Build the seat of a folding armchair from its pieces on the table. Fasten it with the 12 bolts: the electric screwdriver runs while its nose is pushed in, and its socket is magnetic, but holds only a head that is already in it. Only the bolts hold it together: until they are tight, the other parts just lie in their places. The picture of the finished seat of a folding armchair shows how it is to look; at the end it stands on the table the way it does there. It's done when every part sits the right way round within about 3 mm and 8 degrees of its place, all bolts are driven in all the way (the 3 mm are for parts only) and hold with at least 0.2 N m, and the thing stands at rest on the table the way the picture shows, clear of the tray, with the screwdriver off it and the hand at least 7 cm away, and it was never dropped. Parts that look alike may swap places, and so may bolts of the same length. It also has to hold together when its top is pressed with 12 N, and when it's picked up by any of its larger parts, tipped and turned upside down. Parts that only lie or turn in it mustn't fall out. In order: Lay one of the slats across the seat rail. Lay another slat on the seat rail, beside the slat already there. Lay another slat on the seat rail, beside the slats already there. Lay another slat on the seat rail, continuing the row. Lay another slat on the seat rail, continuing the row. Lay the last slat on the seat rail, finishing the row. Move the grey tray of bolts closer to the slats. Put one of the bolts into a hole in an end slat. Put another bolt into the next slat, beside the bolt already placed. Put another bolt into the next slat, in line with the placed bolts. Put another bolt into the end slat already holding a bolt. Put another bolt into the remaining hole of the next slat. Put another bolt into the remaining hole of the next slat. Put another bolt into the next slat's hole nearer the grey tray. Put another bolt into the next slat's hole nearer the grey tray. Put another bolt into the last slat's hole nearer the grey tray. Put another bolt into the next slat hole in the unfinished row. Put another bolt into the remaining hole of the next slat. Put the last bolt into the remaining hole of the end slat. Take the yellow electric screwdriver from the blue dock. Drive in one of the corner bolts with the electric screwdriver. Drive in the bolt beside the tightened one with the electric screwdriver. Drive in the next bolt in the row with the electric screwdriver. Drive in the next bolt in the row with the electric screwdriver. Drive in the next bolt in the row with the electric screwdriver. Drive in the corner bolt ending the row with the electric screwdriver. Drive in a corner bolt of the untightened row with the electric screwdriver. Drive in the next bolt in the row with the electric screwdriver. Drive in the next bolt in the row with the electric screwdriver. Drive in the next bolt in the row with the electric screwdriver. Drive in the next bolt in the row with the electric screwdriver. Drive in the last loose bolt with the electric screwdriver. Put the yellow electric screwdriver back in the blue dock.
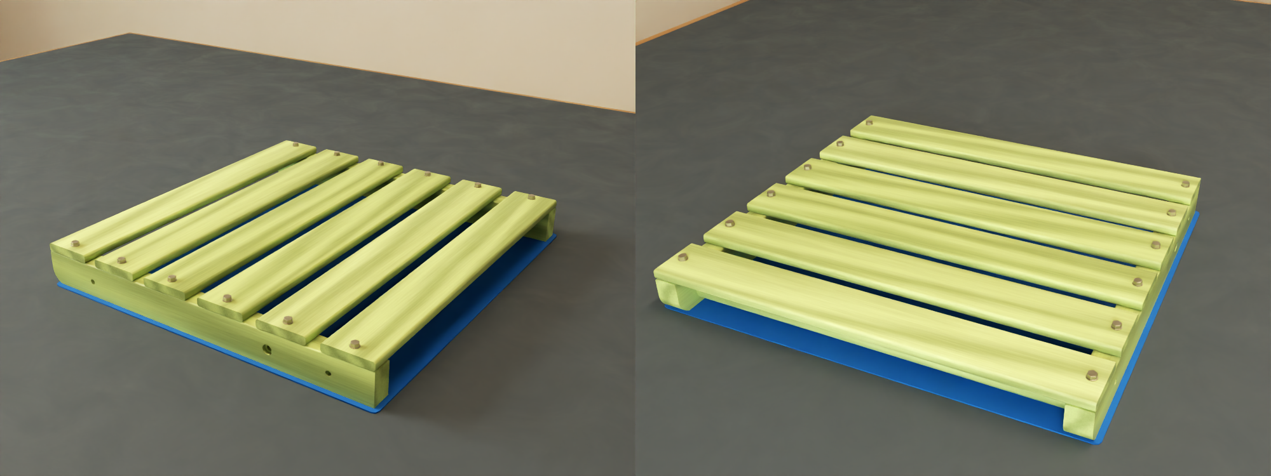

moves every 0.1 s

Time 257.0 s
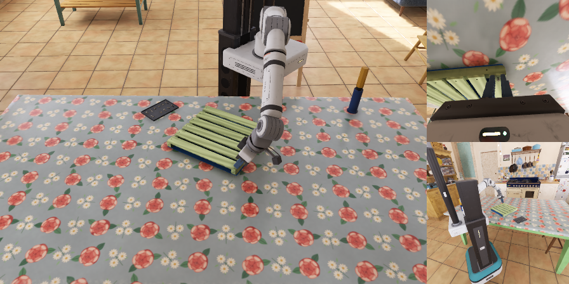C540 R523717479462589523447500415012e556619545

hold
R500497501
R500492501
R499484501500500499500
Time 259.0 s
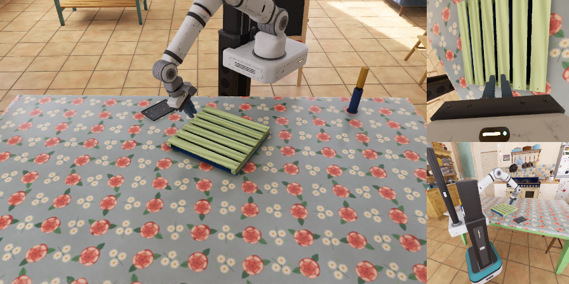C540 R482699531538591517454534418012e511593578

R471503539487507487500
R471505540486507488500
R470506541485508490500
R469507540485508491500
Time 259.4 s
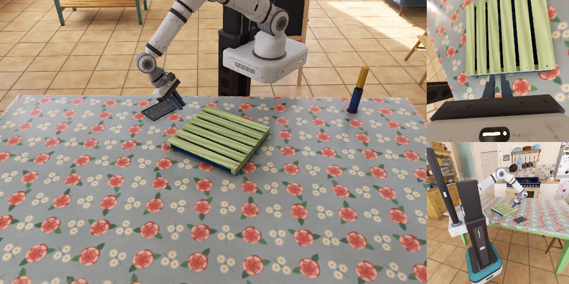C540 R468701549556583492451525417012e498594592

R470508539484509492500
R471510538484510494500
R472513539484510496500
R472514538485510497500
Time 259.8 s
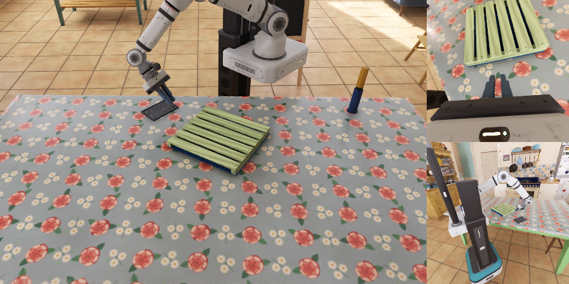C540 R458705563560575470443513419012e487599607

R473517537486509498500
R476518531488508499500
R482519523490507500500
R489519514493505500500
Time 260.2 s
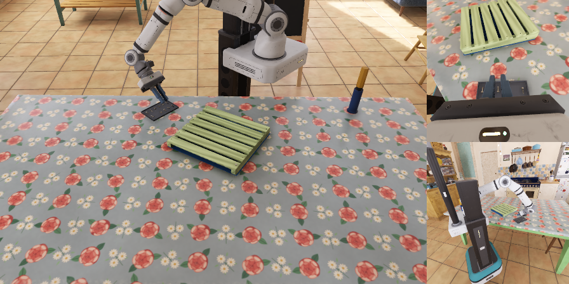C540 R447713577556565449433500426012e479607620

R494517508496503500500
R497513505498501500500
R499510503499501500500
R500507501
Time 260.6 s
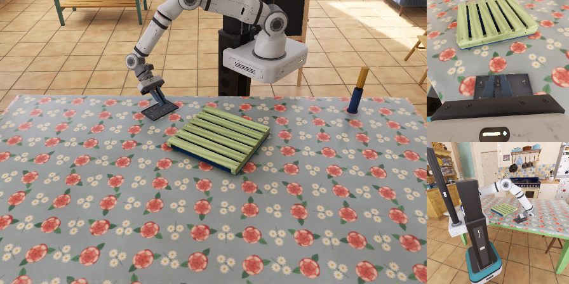C540 R446718578556563446432498427012e476612622

R500506500
R500504500500500499500
R500503500
R500502500500500499500
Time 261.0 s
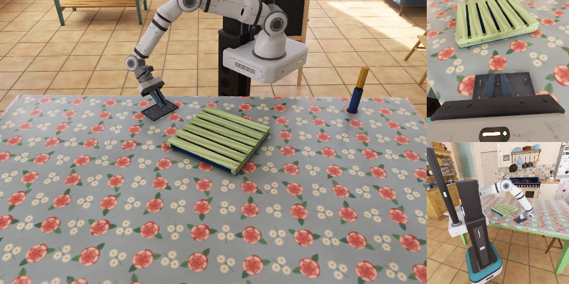C540 R446720579556563446432498427012e475614623

R500502499
R500502499500500499500
R501502500500501499500
R501502500
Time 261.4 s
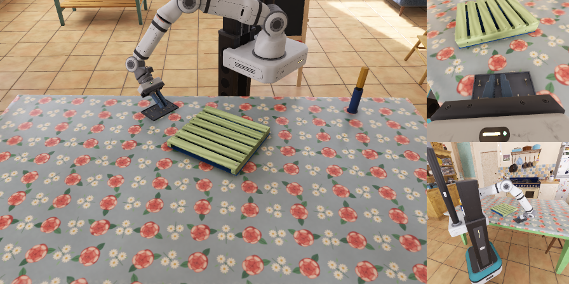C540 R446721578556562446431499428012e475616622

hold
hold
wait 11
R500501500
R501503500501500499500
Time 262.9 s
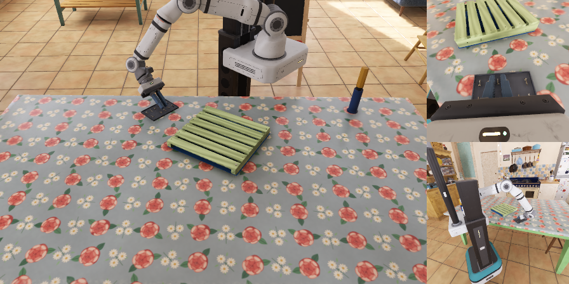C540 R446721578556562446431499428012e475616623

R501505500
R501506500
R500505500
R500503500
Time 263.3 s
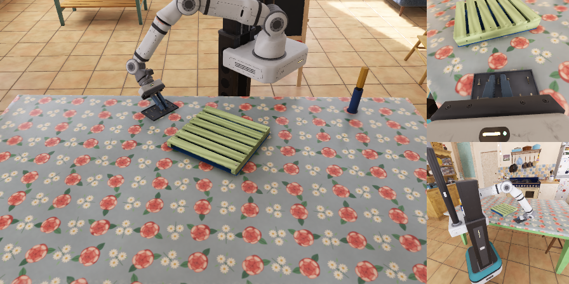C540 R446723578557562446431501428012e474618622

R500502500
R500503500
R500503500
R500503500
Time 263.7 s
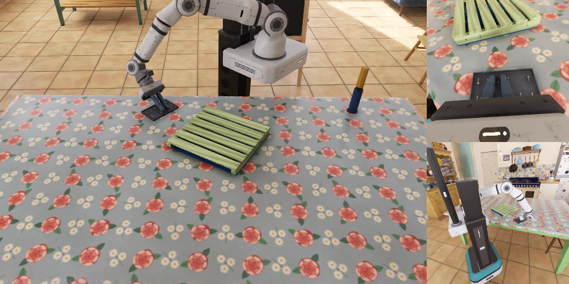C540 R446724578557562446431501428012e474619622

R500503500
R500500500
hold
hold
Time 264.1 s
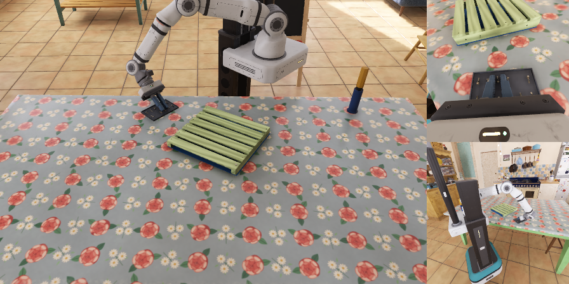C540 R446724579557562446431500428012e474619622

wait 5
R500500499500500500488
hold
hold
R501500500
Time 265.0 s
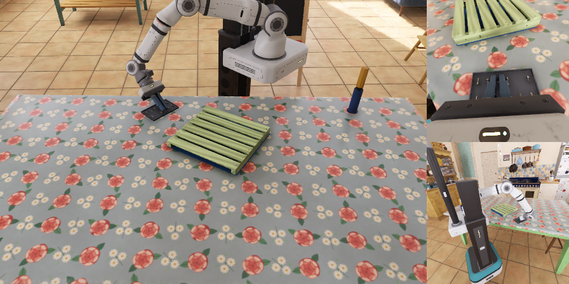C540 R446724578557562446431500428006e474619622

hold
hold
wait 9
R500499500
R500495500
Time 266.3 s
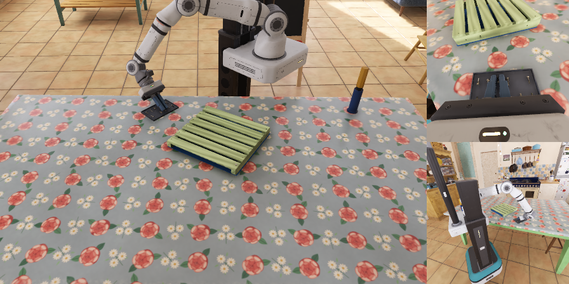C540 R446724578557562446431501428006e474619622

R500489500
R503482496503499500500
R508478491506497500500
R518478481511494500500
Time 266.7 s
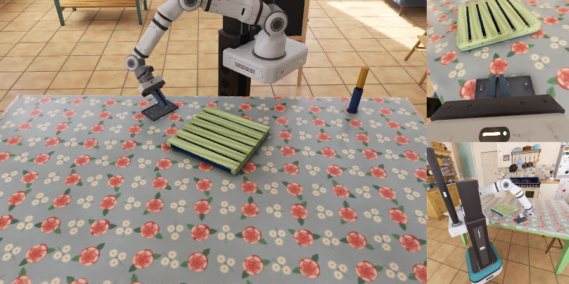C540 R449717576558565451433504426006e476613620

R525481472514491500500
R531485465517490500500
R532488463518490501500
R533490464519490503500
